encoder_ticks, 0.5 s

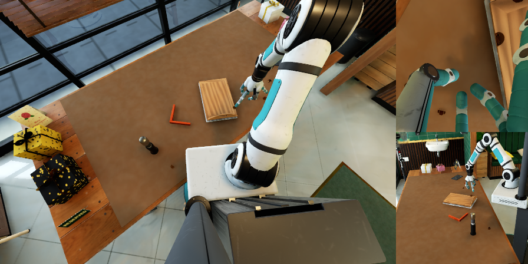R joints 22 35 110 0 35 -43, 522 -184 85, -1 0 -100, 93 36 -1, 26, tips 0 -21 146, 111 -36 131, 13 17 146, -13 17 146, -112 -36 130. Torso joints 675. Base. Camera 0 180 836, 38 -4 -92, -10 -100 0
2297,2449,3301,2049,2444,1558,26,0,-21,146,111,-36,131,13,17,146,-13,17,146,-112,-36,130,675,0,0,2048

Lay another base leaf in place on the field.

2343,2469,3269,2048,2452,1956,27,0,-21,146,113,-36,128,13,17,146,-13,17,146,-113,-37,129,675,0,0,2048
